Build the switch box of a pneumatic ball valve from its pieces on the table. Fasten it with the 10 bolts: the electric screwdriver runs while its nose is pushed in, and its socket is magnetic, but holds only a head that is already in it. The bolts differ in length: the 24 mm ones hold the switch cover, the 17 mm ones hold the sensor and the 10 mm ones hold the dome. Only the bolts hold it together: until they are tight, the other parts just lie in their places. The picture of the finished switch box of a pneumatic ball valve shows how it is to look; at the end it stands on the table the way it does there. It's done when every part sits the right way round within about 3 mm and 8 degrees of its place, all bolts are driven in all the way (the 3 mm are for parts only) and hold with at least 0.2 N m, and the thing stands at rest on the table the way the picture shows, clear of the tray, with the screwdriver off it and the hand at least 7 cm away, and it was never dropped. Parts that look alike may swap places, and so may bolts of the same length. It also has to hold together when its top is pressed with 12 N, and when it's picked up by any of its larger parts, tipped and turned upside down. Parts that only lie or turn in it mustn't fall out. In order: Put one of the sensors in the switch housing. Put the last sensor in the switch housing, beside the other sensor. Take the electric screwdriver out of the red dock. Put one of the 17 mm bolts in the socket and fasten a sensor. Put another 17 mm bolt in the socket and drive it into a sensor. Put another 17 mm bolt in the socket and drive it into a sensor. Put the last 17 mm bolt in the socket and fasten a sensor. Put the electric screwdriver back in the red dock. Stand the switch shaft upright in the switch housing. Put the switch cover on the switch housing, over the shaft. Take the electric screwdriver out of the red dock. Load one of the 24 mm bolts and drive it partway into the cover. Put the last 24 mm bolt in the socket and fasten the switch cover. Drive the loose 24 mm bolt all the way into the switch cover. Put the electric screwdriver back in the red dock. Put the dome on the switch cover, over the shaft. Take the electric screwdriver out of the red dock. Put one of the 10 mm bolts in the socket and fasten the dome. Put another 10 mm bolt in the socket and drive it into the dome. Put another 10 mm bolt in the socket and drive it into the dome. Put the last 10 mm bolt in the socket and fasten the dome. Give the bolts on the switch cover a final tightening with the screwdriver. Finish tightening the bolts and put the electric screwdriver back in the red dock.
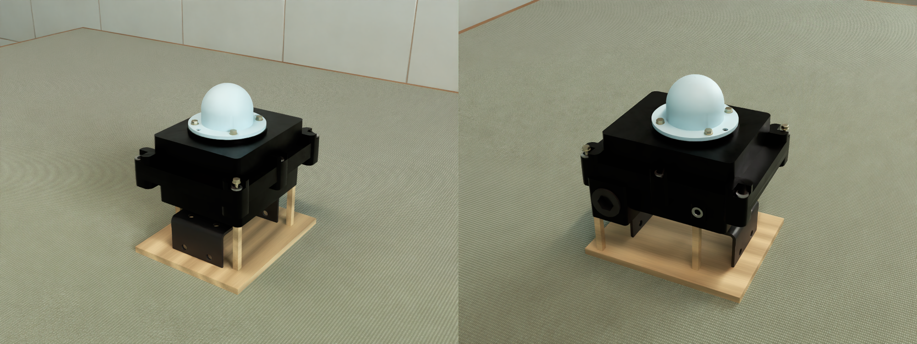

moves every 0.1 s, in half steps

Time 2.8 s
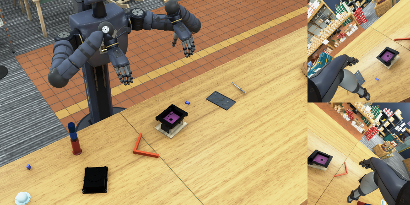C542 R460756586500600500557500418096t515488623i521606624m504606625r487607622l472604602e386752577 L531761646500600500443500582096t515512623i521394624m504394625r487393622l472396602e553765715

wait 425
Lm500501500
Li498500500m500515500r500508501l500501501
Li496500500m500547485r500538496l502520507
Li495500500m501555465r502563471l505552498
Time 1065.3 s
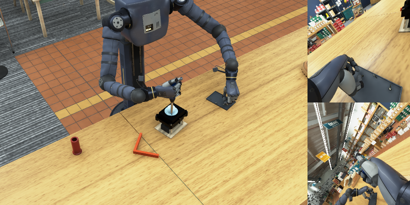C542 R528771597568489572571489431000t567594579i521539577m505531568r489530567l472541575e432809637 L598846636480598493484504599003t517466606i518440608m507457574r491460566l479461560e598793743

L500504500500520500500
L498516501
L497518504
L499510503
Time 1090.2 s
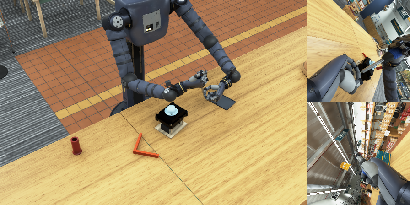C542 R559765613549446569578492438000t567594579i521539577m505531567r489530566l472541575e461815649 L562816621400505493492467594000t518458605i519446608m507456565r490457558l478459552e584800723

Li500503499
hold
hold
Lt500498500i501503498
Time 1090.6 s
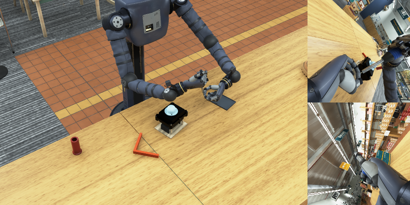C542 R559765613549446569578492438000t567594579i521539577m505531567r489530566l472541575e461815649 L562816620400505493492467594000t518457605i519447608m507456565r490457558l478459552e584800723

hold
hold
Rr499501495
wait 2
Rm500501494r500501495
hold
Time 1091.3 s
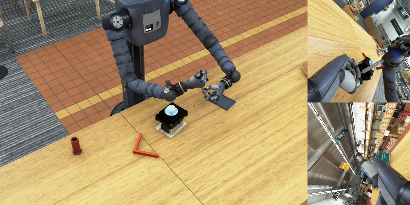C542 R559765613549446568578493438000t567594579i521539577m505531567r489529566l472541575e461815649 L562816620400505493492467594000t518457605i519447607m507456564r490457558l478459552e584800723

hold
Ri500499495
hold
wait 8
Lt500501500i500500499m500500502r500501502l501501501
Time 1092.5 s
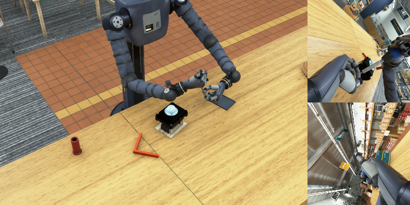C542 R559765613549446568578493438000t567594579i521538576m505530567r489529566l472541575e461815649 L562816620400505493492467594000t518457605i519447607m507456565r490457558l478459552e584800723

R500498500 Lt500506501i499495500m499500506l501502503
Lt500509502i499493501r500501505l501502506
Lt500509502i499494501m500500506r500501503
Lm500500502
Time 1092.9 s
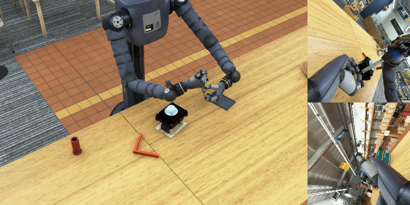C542 R559765613548445568578492438000t567594579i521538576m505530567r489529566l472541575e461815649 L562816620400505493492467594003t518466607i518440608m506456571r490459562l479461558e584800723

Lm500500502r500500502l500500502
Lm500500502r500500502
L503500501r500500502
L520502504t500500499r500500502
R498496501498500501500 L535506503502500499500m500500501
